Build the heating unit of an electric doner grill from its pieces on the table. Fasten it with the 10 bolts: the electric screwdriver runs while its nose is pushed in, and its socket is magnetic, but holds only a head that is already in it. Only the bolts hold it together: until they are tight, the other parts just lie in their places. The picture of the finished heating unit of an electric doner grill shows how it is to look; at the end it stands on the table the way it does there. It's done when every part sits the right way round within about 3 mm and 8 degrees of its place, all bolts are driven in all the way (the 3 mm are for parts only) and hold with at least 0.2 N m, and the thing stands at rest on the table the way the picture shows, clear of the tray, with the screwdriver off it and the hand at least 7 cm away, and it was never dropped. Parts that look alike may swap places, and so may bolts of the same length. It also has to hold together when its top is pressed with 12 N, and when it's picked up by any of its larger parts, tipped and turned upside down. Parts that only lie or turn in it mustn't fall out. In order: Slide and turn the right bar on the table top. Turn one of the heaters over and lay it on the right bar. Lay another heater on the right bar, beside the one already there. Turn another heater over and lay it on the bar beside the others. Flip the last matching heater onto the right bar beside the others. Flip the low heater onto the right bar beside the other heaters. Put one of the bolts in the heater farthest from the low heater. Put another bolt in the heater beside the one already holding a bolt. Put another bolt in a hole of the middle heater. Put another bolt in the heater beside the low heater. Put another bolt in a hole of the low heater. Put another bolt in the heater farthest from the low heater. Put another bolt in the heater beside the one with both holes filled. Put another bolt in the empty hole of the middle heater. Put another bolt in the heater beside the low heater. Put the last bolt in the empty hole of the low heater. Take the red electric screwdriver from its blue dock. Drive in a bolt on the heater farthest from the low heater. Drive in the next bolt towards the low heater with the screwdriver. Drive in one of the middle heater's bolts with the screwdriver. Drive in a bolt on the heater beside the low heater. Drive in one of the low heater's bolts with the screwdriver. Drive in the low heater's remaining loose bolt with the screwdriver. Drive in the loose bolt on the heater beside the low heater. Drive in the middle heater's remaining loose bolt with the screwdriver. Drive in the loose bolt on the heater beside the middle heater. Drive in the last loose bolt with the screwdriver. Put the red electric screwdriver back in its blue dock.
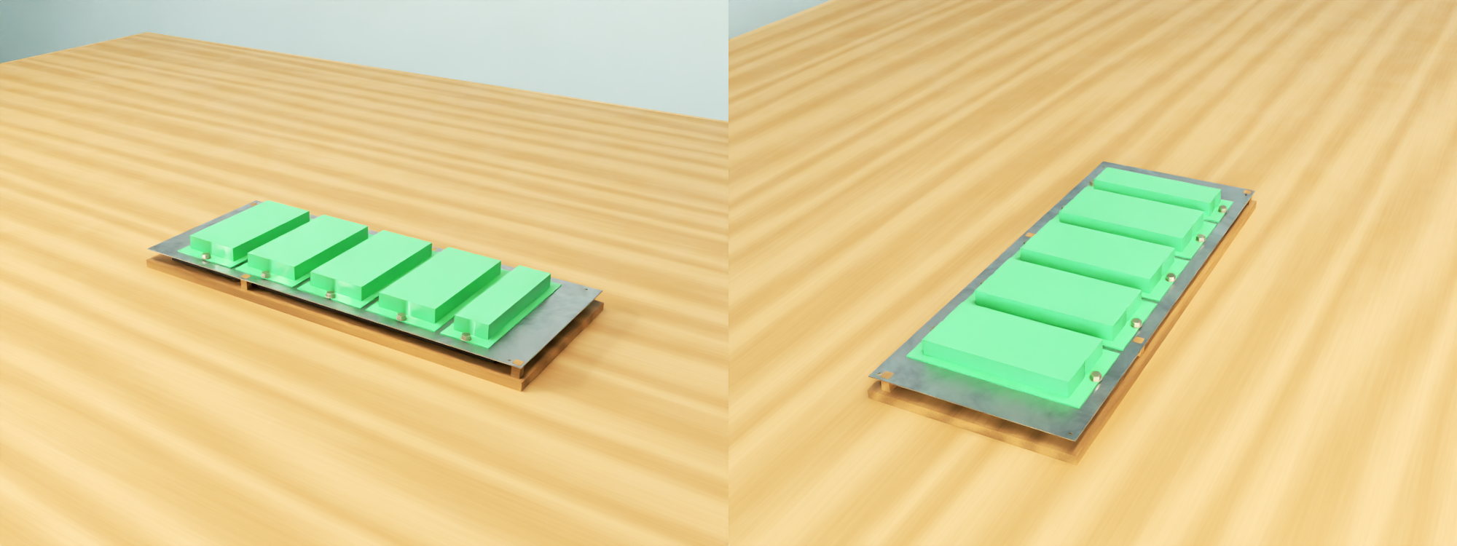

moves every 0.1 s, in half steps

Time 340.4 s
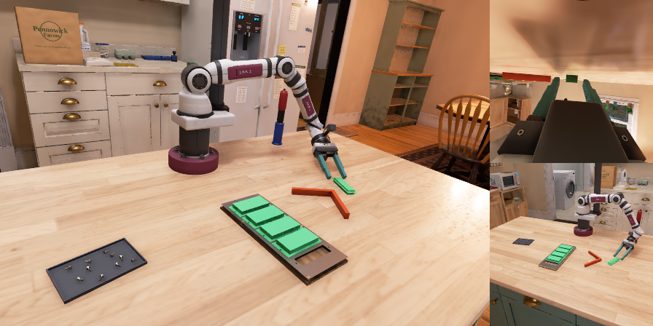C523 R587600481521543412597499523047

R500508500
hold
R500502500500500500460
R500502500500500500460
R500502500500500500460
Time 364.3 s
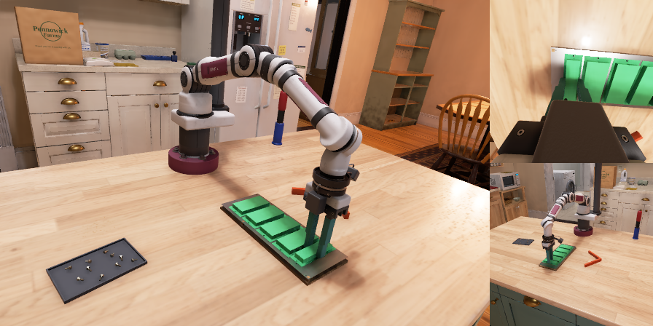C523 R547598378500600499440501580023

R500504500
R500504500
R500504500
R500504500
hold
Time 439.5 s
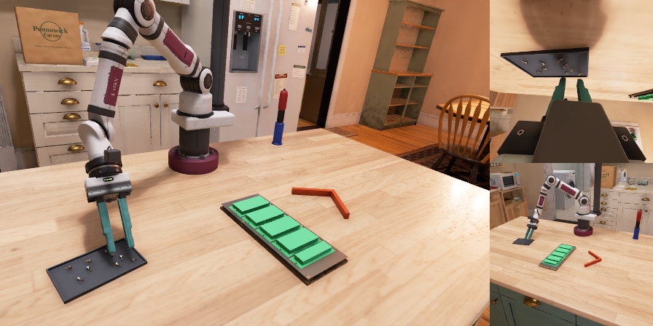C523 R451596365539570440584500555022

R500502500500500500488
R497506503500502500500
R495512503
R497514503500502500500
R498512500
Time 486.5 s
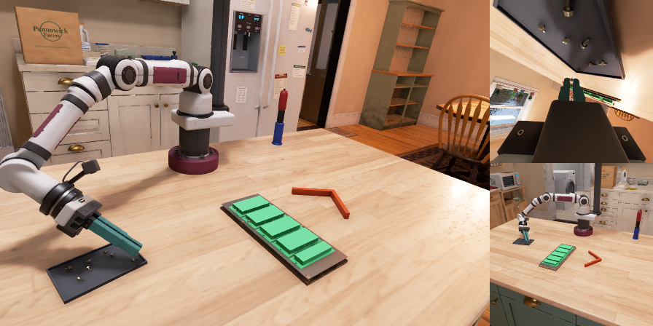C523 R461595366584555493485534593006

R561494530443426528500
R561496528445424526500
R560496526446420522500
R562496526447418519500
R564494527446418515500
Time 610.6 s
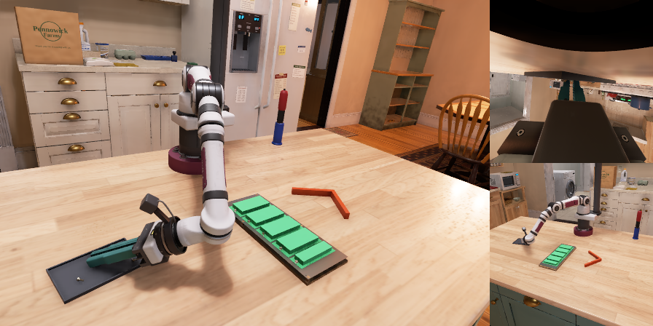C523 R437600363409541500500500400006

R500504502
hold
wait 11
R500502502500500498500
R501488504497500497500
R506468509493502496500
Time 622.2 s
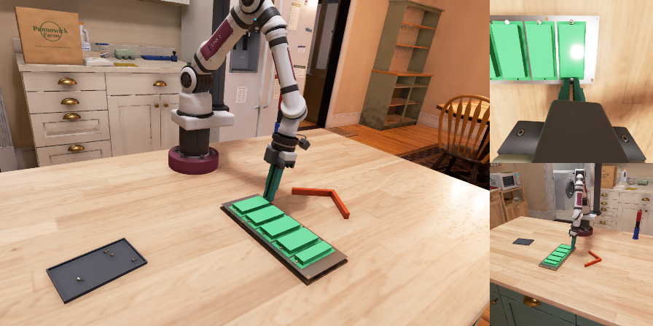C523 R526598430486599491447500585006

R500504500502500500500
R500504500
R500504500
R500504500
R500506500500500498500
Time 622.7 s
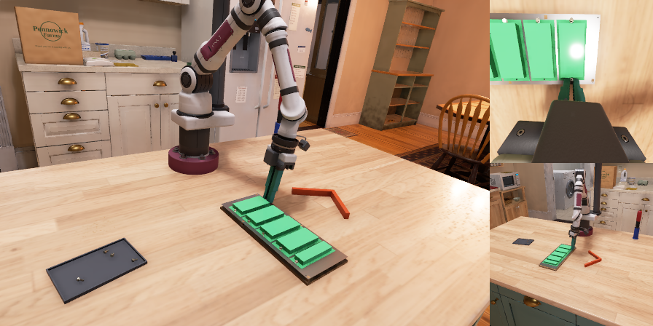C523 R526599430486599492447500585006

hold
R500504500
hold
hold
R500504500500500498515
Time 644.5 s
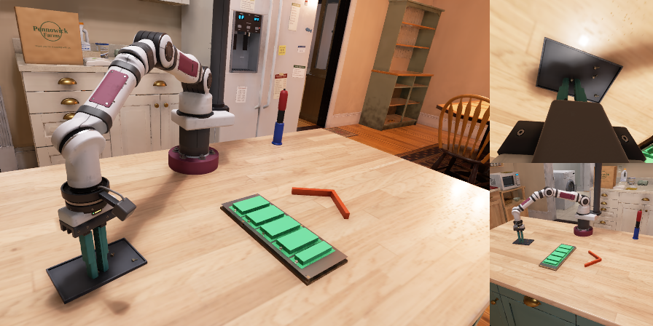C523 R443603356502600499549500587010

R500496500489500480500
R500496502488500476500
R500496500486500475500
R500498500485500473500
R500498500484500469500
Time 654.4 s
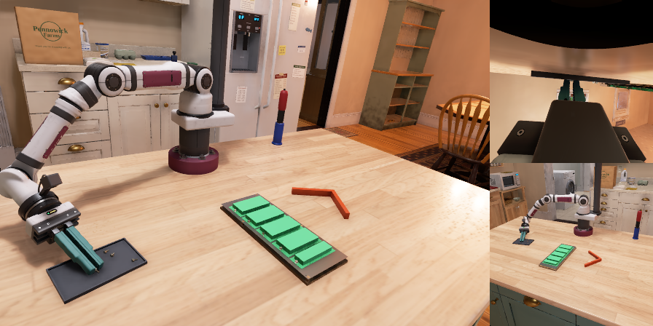C523 R443600357579541456549500587006

R507482502500498502500
R518464506501496506500
R548468519500488516500
R580482532498480527500
R599490542500474535500
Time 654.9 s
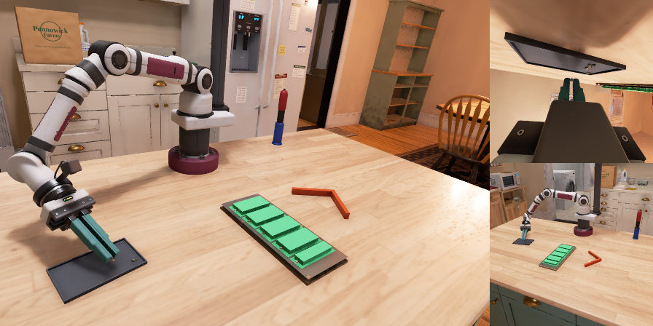C523 R452595360577550460543506590006

R604492547501474537500
R603494549501472537500
R601496549500472535500
R599496552500472535500
R595498553501474537500
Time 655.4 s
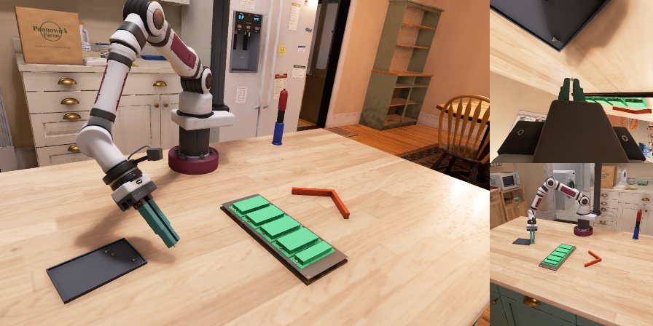C523 R478594372564573476518517597006

R591498554501474537500
R588496555501474537500
R587492561501474537500
R588490567500474535500
R587490569500474535500
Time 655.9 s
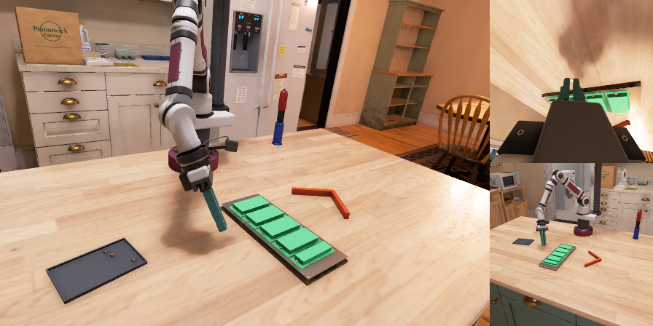C523 R501592387540591487490518598006

R585492568499474537500
R580492565499474537500
R579492563500474535500
R578494567502474534500
R577498570501476537500
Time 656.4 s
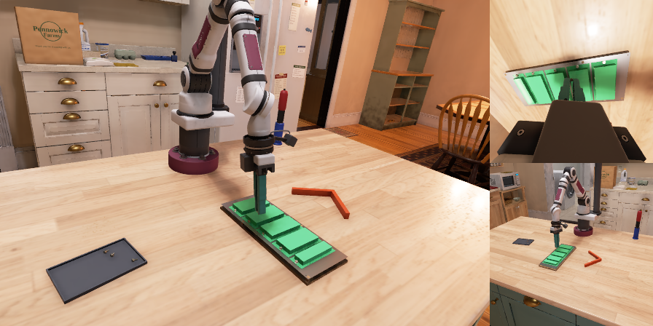C523 R521591404510599492463511592006

R571500571499476537500
R564500567500476533500
R542510547501484522500
R521520526501492512500
R507518511
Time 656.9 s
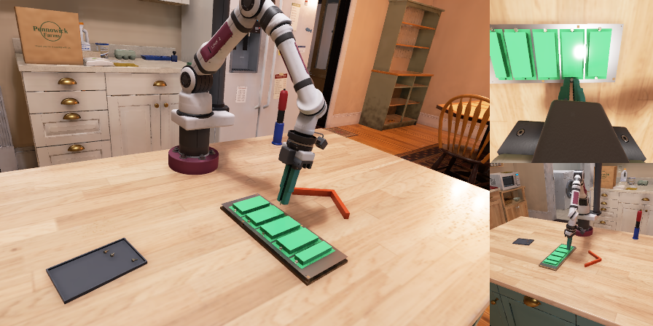C523 R534593418486599490447501585006

hold
R498502500502500500500
hold
R500500500
hold
hold
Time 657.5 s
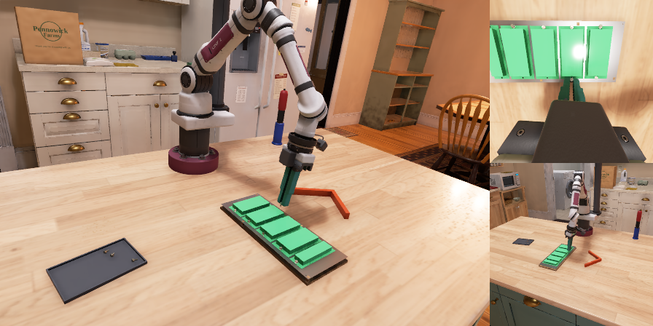C523 R534594418486599491447500585006

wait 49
R500502500
R500508502
R502512501
R502514501
R500512500
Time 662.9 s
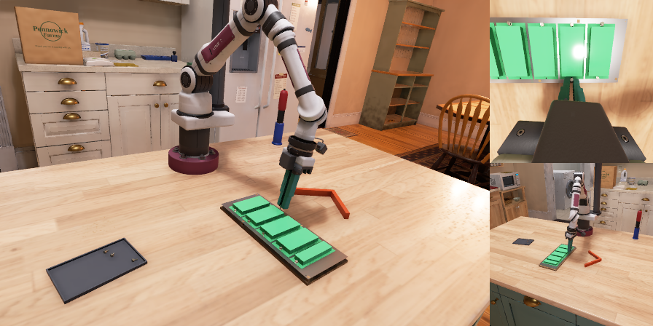C523 R534596419486599491447500585006

R500510500
R500508500
hold
R500502500
hold
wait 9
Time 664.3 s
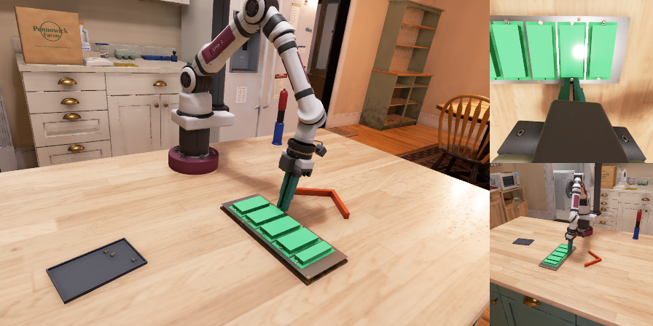C523 R534597419486599491447500585006

R499502502500500498500
R499504502
R500504500
R500504500
R500504500
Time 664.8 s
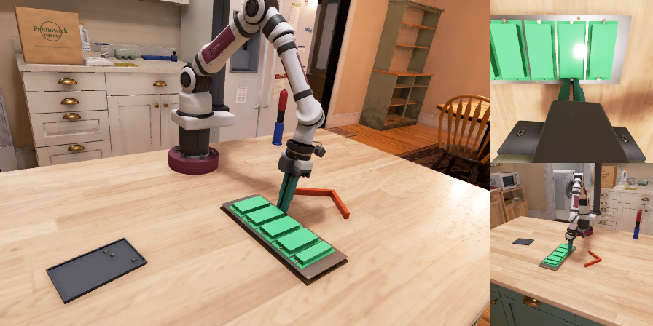C523 R534598419487599491447501585006

R500504500
R500504500498500499500
R500504500
hold
R500502500
hold
R500502500500500500514
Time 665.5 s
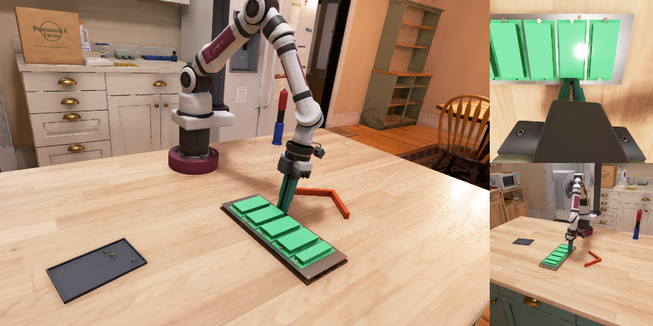C523 R534599419488599490447502585006

R500502500500500500505
hold
hold
hold
hold
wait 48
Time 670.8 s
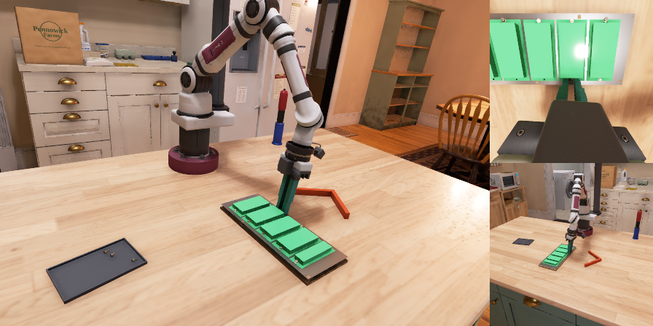C523 R534599419488599490447502585011

R500496500
R498478499
R490464492
R468474469505498495500
R445490445508494492511
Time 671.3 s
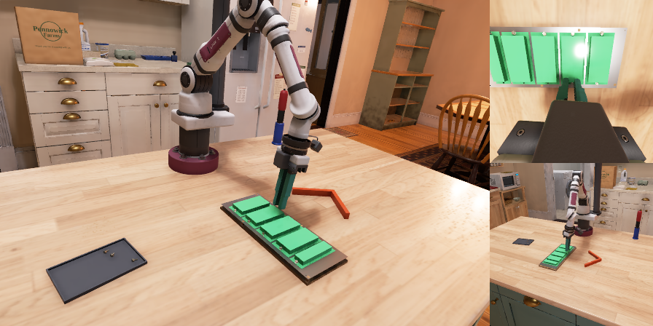C523 R530594415490599492446502584011

R432498434508494492500
R428496433508494492500
R424498432508494492500
R421500431508494492500
R420502433508494492500
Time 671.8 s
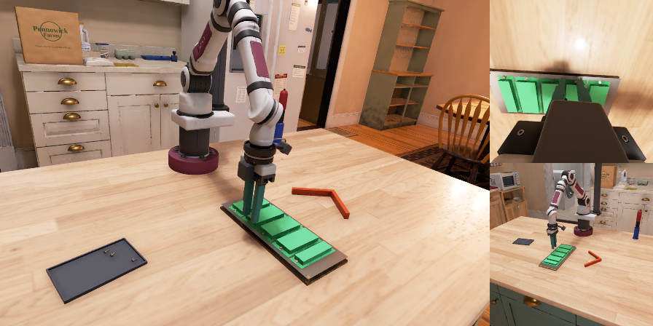C523 R511594398500600500442500581022

R419500438508494492500
R415496440506494492500
R414496443506494492500
R414496443506494492500
R413498441506494492500
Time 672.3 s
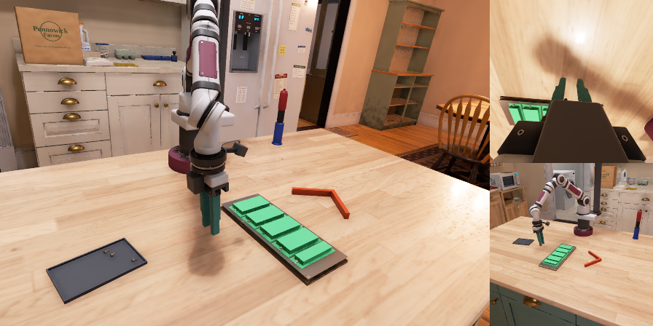C523 R490593383508599508437499578022

R412500443508494492500
R411504448508494490500
R410500454506494490500
R411498458506494492500
R412500462506494492500
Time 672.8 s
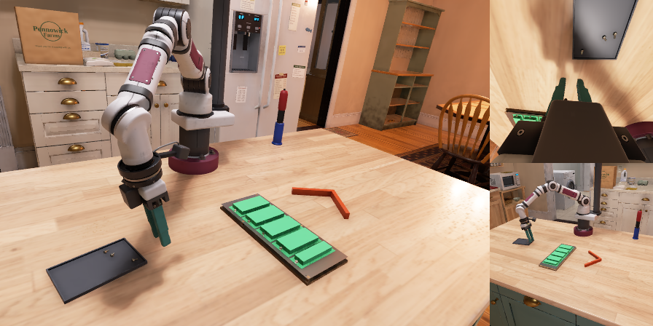C523 R467592371517597516433500574022

R422508468504496493500
R450522479
R477530491
R493522498
R498510499500500500500
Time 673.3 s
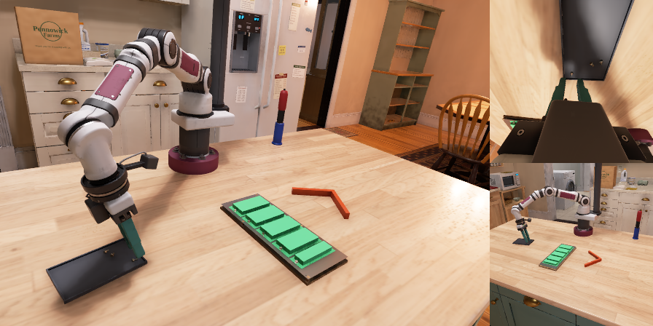C523 R458597367519597517432500573022

hold
hold
hold
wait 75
R500502500500498500488
R498506499500496500500
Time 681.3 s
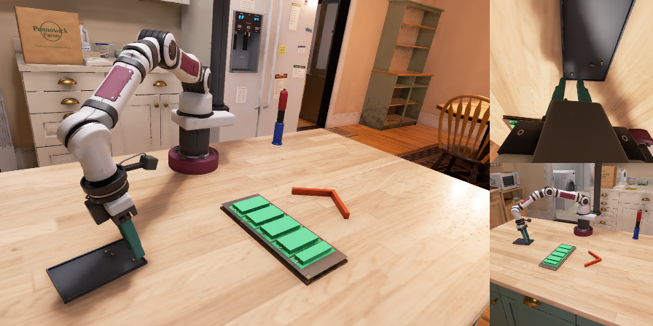C523 R458597367519596518431500573019

R498512499
R498514499
R500512500
R500508500
R500508500
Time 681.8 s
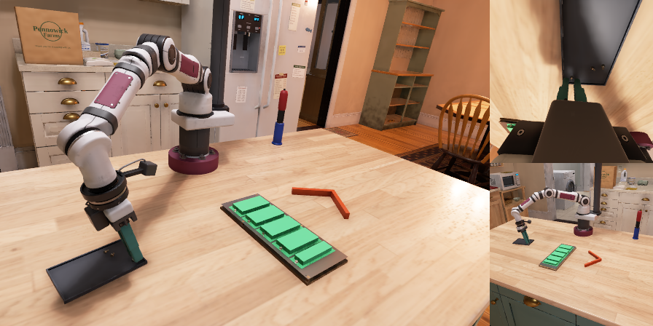C523 R458600367519596518431500572010

R500508500
R500508500
R500506500
R500506498
hold
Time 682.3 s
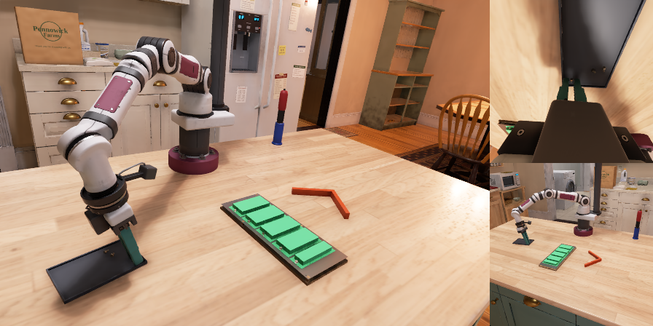C523 R458602367519596518431500572010

R500502500500498500490
R500502500
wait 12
R500500500
R500496500
R500492500500506500500
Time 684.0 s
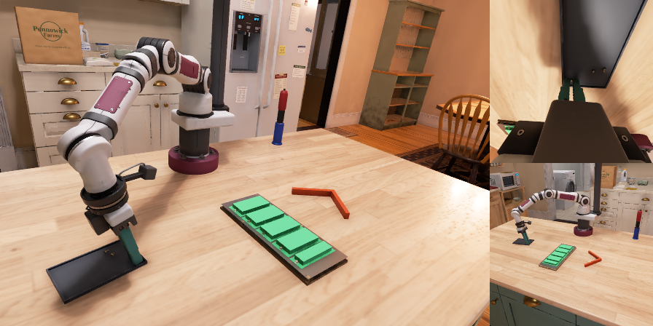C523 R458602367519596518430500572006

R500490498500518500500
R498492499500530500500
R498496500500536500500
R500498498500538500500
R500500498500536500500
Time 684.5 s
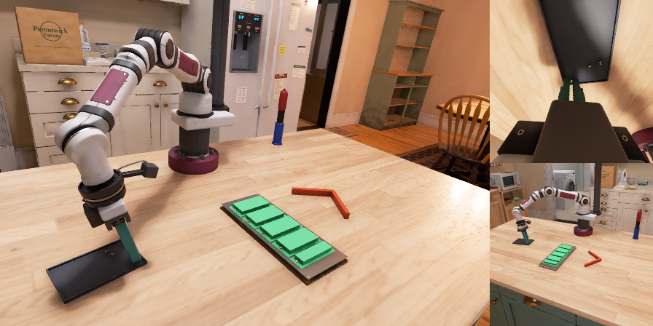C523 R457600366523597513450500587006

R498500499500536500500
R498500499500536500500
R498500499500536500500
R498498499500536500500
R498500499500538500500
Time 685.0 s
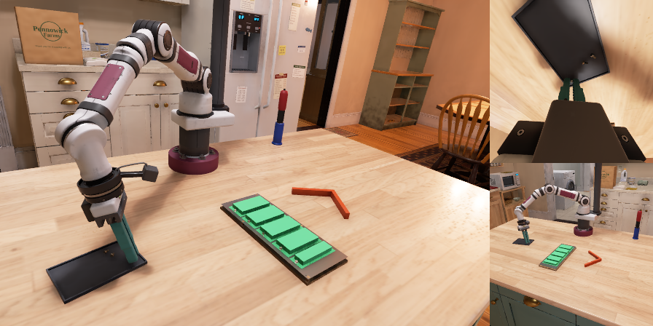C523 R457600366525597505480500598006

R498500499500538500500
R497500497500536500500
R498500499500536500500
R498500499500536500500
R498504499500536500500
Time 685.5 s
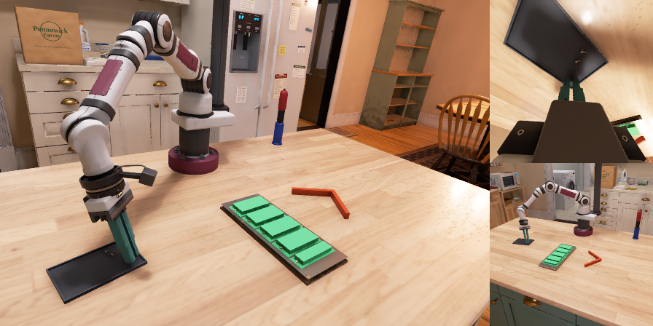C523 R456600365526597496513500599006

R498508499502532500500
R498508499500520500500
R500506500
R500504500
R500502500500498500515
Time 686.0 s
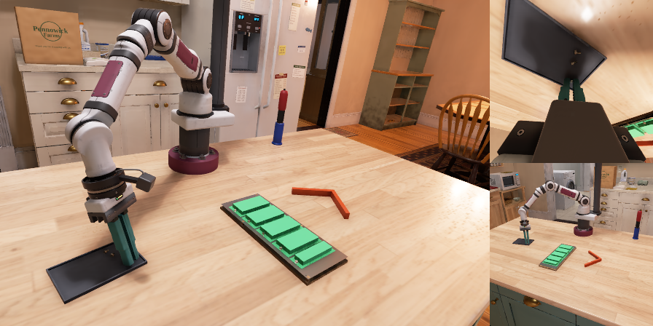C523 R456602365525597493528500596006

R500502500500498500504
hold
hold
hold
hold
R500502500500500498500
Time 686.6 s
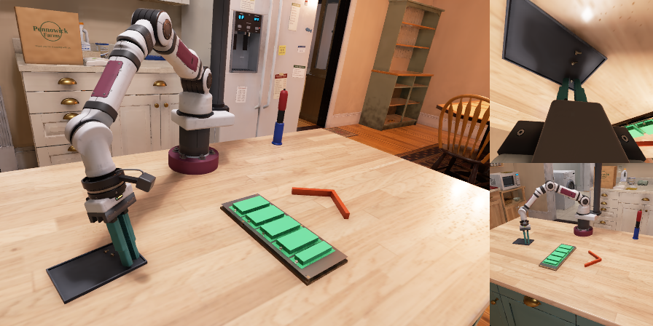C523 R456602365525597493528500596010

R500500500498500490500
R500498500495500481500
R500498500494500475500
R500498500493500471500
R500498500492500469500
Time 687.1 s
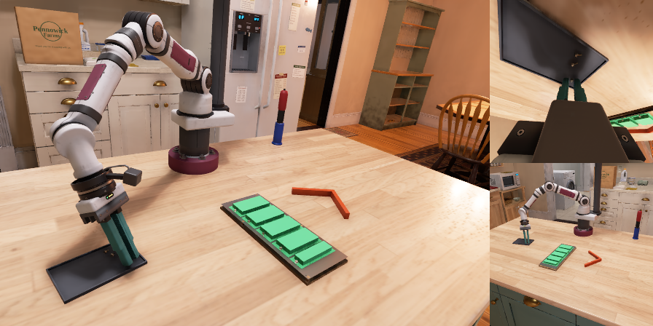C523 R456602365540591489528499596010

R500498500490500467500
R500498500490500467500
R500498500489500466500
R500498500491500465500
R498498500491500465500
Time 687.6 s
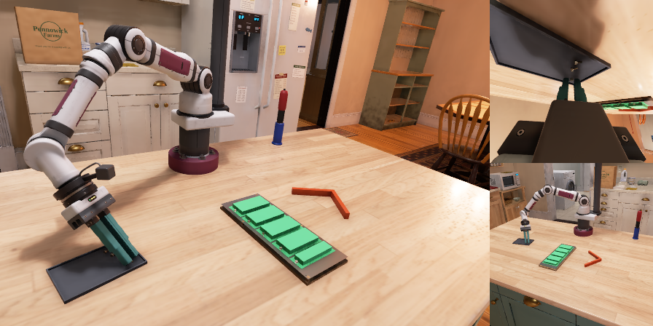C523 R456601365565574482528499596010

R498498500490500467500
R500500500490500467500
R500500500490500469500
R500500500493502471500
R500498500493502473500
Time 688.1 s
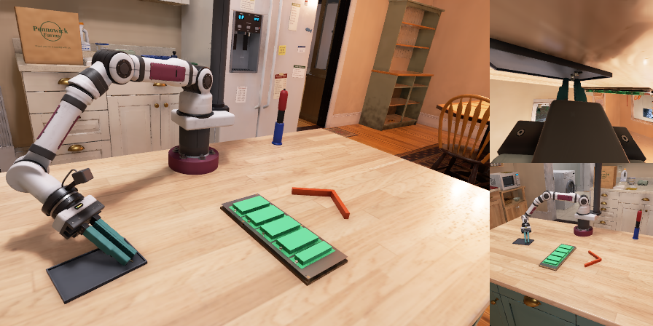C523 R455600365583551477528499596010

R498498500495500479500
R499500502495500489500
hold
hold
hold
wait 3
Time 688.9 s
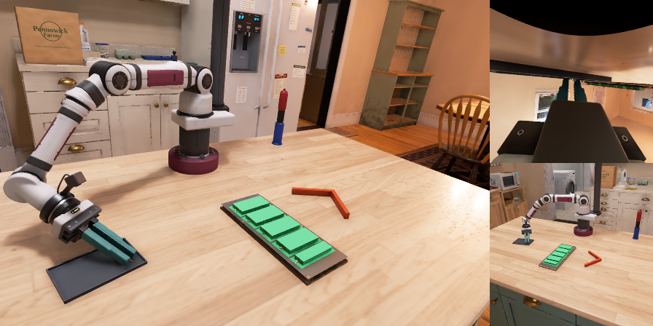C523 R455600365587542475528500596010

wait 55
R500502500500498498500
R500504500
R500504500500500500490
hold
R502504500
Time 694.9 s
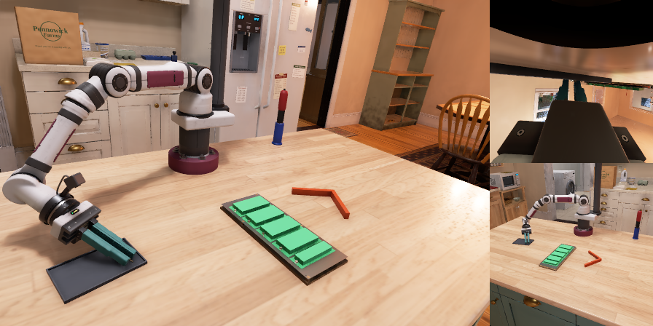C523 R455600365588542475527500596010

hold
hold
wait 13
R502502500
R504486501500498502500
R511466503499498504500
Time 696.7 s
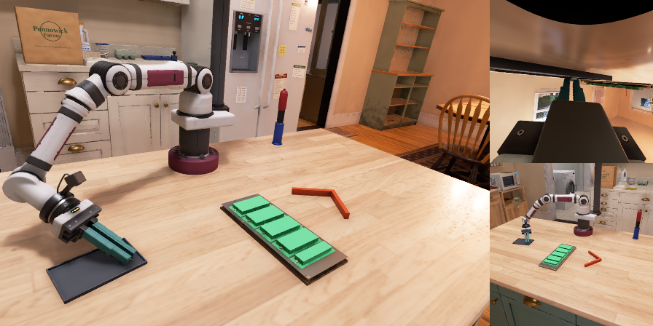C523 R456598365587542476527500596006

R542464510498492515500
R577480518497484530500
R595492528495478538500
R599494533495476540500
R600494537495476540500
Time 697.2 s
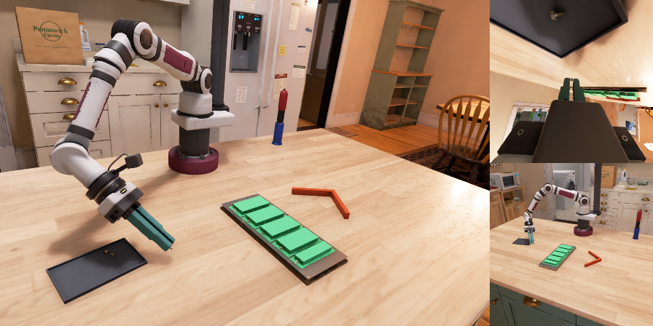C523 R476594371575564485511510599006

R600494539495476540500
R597494542495476540500
R592492541495478540500
R591492544495478540500
R593490545495478538500
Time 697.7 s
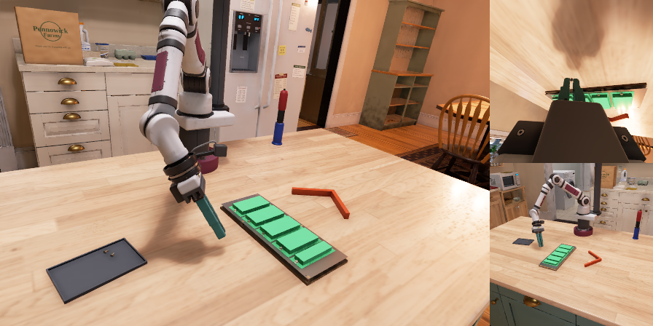C523 R501593382549587494487514598006

R594490547495478538500
R592490549495478538500
R591490552495478538500
R587488553495478538500
R583492554495478538500
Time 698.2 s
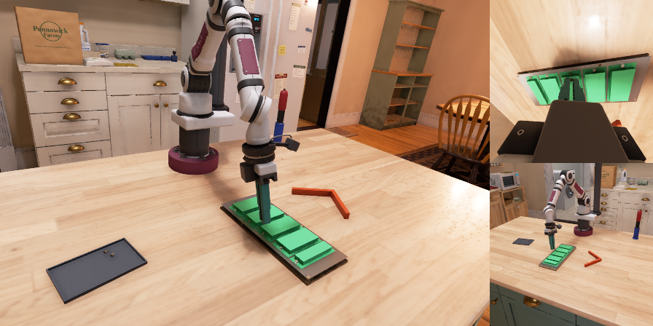C523 R524591395516599495464510593006

R583498554495478540500
R583502554495480538500
R581500554495482536500
R559508541496486526500
R530520521497492513500
